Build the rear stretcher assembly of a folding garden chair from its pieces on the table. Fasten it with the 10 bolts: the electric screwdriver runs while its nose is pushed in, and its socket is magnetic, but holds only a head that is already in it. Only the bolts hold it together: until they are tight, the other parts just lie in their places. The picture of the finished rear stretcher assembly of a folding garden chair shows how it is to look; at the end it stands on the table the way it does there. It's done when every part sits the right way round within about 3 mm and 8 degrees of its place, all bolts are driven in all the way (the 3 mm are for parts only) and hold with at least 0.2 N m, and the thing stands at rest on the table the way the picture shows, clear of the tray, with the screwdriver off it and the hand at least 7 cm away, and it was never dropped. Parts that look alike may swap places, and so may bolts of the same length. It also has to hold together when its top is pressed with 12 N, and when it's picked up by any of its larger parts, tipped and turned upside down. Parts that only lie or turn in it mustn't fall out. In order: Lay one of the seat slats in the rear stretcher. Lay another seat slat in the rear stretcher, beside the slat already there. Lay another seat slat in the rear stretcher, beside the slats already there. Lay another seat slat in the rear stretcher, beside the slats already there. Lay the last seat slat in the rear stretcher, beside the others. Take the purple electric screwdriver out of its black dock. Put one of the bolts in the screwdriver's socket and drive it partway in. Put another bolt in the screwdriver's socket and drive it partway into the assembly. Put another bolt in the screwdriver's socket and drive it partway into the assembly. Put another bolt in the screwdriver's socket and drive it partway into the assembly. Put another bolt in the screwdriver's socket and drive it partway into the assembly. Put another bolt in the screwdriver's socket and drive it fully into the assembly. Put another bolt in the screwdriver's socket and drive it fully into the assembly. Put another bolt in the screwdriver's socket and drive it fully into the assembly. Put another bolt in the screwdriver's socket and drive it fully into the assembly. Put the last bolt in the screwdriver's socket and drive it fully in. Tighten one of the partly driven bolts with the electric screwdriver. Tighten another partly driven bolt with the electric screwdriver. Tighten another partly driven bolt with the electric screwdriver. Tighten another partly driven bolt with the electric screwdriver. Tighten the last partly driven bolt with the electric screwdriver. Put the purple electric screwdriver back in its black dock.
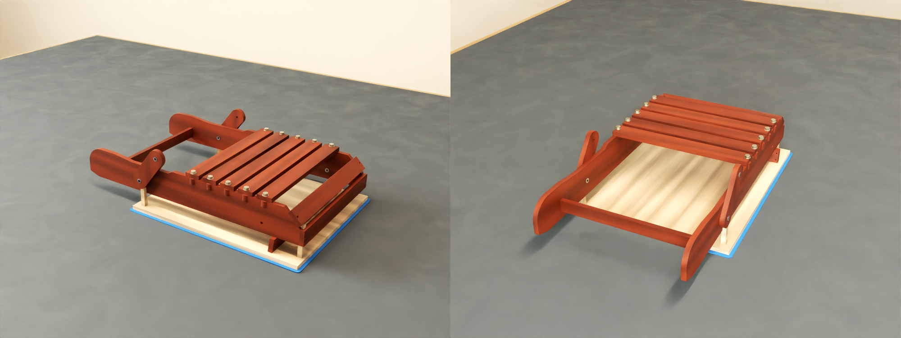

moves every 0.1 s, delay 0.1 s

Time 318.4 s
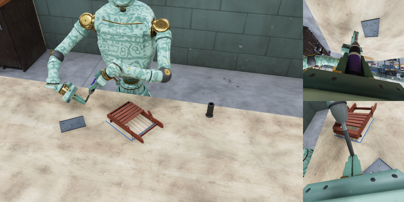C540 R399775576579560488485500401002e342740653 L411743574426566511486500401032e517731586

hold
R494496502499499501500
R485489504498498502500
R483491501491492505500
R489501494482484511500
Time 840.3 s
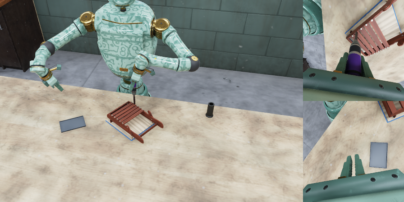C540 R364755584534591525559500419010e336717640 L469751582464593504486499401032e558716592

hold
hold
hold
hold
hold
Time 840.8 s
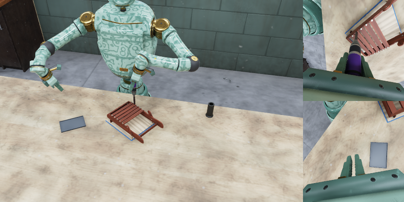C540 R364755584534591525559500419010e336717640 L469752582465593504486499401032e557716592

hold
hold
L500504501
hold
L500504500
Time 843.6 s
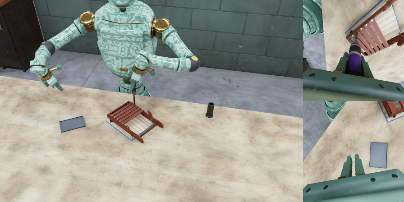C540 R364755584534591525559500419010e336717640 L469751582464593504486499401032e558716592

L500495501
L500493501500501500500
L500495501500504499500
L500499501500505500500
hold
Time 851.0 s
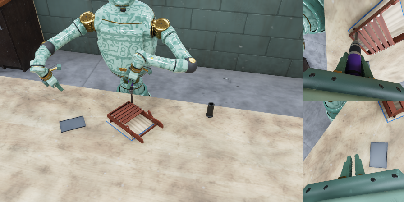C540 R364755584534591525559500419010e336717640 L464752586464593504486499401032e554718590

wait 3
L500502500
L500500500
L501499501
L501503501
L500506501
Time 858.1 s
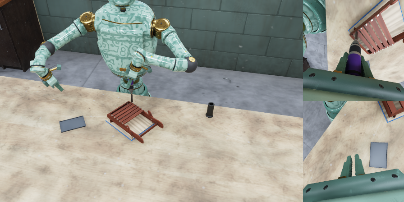C540 R364755584534591525559500419010e336717640 L464750586465594505486500401032e554716589

L498482498
L491479491500501500500
L479488479
L470496469
L466499465
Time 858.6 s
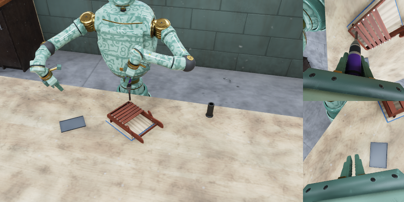C540 R364755584534591525559500419010e336717640 L460744581465594505485500401032e548712585

L465499464
L465499465e460503490
L468499468
L472500473
L480503481
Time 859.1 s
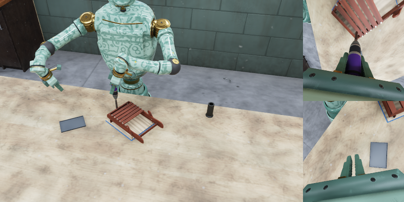C540 R364755584534591525559500419010e336718640 L441744562465594506485501401032e527713579

L490510491
L498511497
hold
hold
L500499501
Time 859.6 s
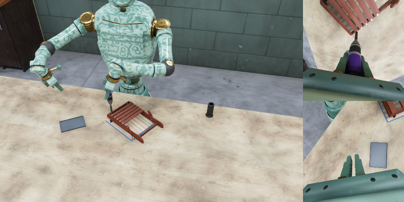C540 R364755584534591525559500419010e336718640 L436748557465594505485500401032e521714579

hold
hold
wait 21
L501501500
L501503500
L500503500
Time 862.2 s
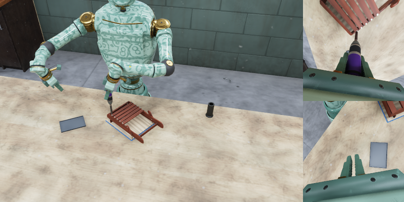C540 R364755584534591525559500419010e336718640 L436748557465594505485500401032e521715579

L500503500
L500502500
L500502500
hold
L500499500
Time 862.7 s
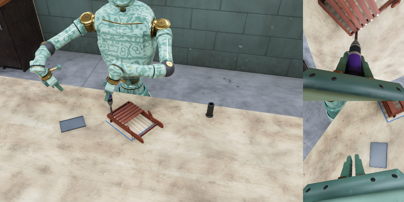C540 R364755584534591525559500419010e336718640 L436751556465594505485500401032e520716579

L501499500
L502499501
hold
L501500502
L499500501
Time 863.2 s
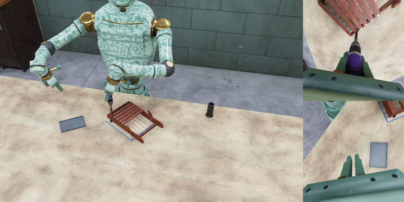C540 R364755584534591525559500419010e336718640 L436751557465593505485500401032e521716579

L499500500
L500503500
L501506500
L501506500
L501505500
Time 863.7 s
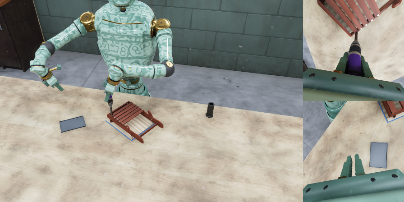C540 R364755584534591525559500419010e336718640 L436752557465593505485500401031e521717579

hold
hold
hold
hold
L500501500
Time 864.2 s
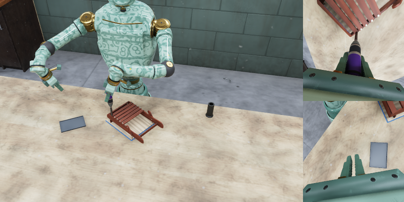C540 R364755584534591525559500419010e336718640 L436752557465593505485500401032e521717579

L500499500
L500502500
L500506500
hold
hold
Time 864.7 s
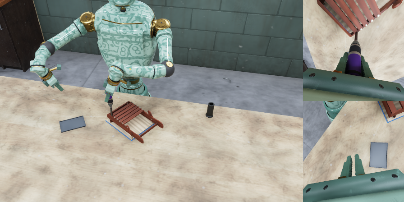C540 R364755584534591525559500419010e336718640 L436752556465593505486500401032e521717579

L501501501
L501498501
L501497500500497500500
L501498500500495500500
L500496500500496500500
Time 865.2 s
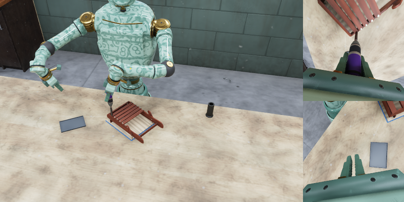C540 R364755584534591525559500419010e336718640 L436751556465593505487500401032e521716579

L500493500
L500493501500502499500
L501496501500505500500
L500499501500504500500
hold
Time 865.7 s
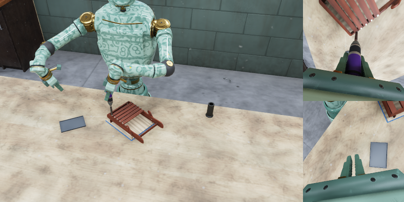C540 R364755584534591525559500419010e336717640 L436750556465593505486500401032e521715579

hold
hold
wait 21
L503496498
L506494495
L509494493
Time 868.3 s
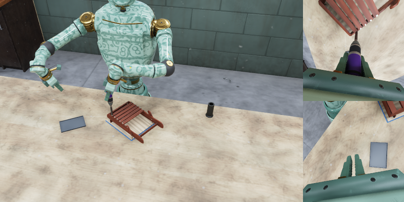C540 R364755584534591525559500419010e336718640 L436749556465594505486500401032e521715579

L511497491
L508500493
L503502497
L501503500
L500503501
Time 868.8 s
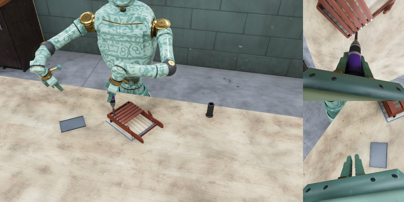C540 R364755584534591525559500419010e336718640 L440749552465594505486500401032e523714579

L500503501
L500502501
hold
L501500499
hold
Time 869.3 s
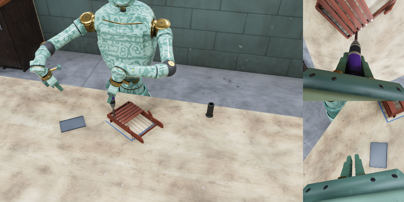C540 R364755584534591525559500419010e336718640 L440751552465594505486500401032e523715579

L502500500
L502500502
L501500502
L500500501
L499500500
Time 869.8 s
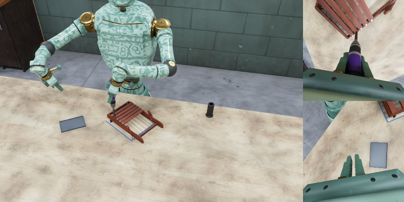C540 R364755584534591525559500419010e336718640 L440751552464593505486499401032e524716579

L499502500
L500506500
L501507500
L501505500
hold
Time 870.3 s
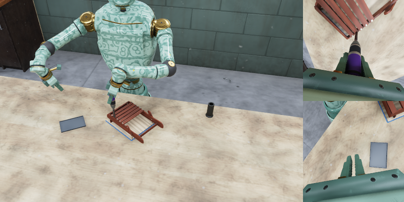C540 R364755584534591525559500419010e336718640 L440752552465593505486500401031e523716579

hold
hold
hold
L500501500
L500499500
L500501500
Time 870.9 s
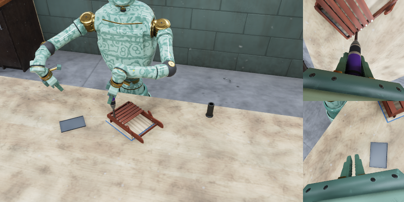C540 R364755584534591525559500419010e336718640 L440752552465593505486500401031e523716579

L501505501
L501506501
hold
L500502500
L500499500
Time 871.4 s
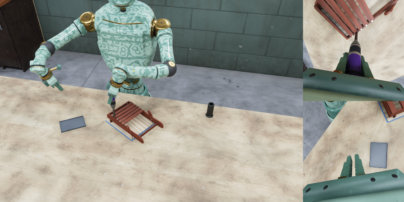C540 R364755584534591525559500419010e336718640 L440752552465593505486500401031e524717580

L500498500500499500500
L500498500499496500500
L500497500499495500500
L500494500500498500500
L500493500500502500500
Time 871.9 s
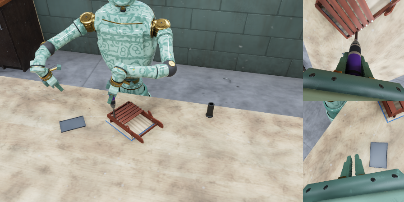C540 R364755584534591525559500419010e336718640 L440751552465594503490500400031e524716579

L500495501499505500500
L501498502500504500500
L501499501500502500500
hold
hold
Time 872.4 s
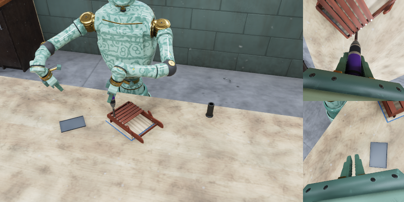C540 R364755584534591525559500419010e336718640 L440750552465594505485500401031e523715579

hold
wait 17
L502497499
L505495496
L509494493
L511496491
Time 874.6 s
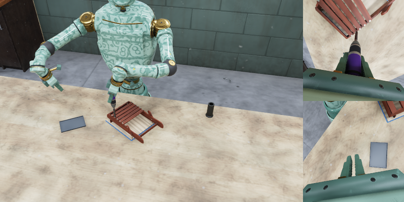C540 R364755584534591525559500419010e336718640 L441749551465594505485500401031e524714579

L509499493
L504502497
L501503500
L500503501
L500503501
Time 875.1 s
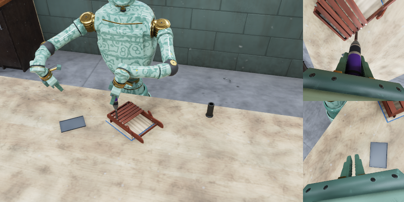C540 R364755584534591525559500419010e336718640 L444750548465594505485500401031e526714579

hold
L500500500
hold
L501499500
L502499500
L502499501
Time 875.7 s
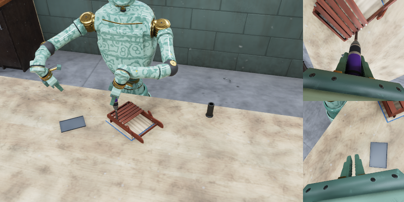C540 R364755584534591525559500419010e336718640 L444751548465594505485500401031e526715579

L501499502
L500499502
L499499501
L499501500
L501505500e498507502
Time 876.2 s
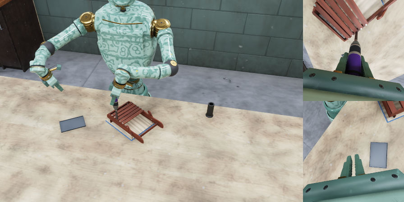C540 R364755584534591525559500419010e336718640 L444751548465594505485499401031e526715579

L501506500
L501505501
hold
hold
hold
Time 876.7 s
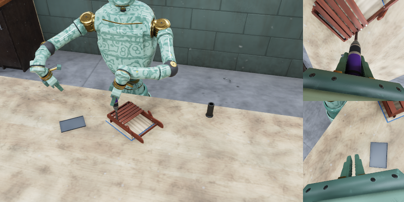C540 R364755584534591525559500419010e336718640 L444752548465593505486499401031e526717580

hold
L500502500
L500499500
L500500501
L500505501
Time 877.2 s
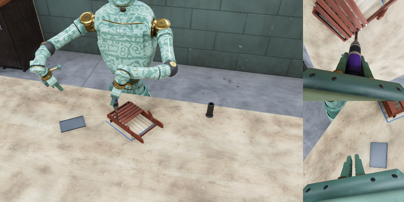C540 R364755584534591525559500419010e336718640 L444751548465593505485500401031e525717580

L501506501
L501505501
L500502501
L500499501
L500498500500499500500
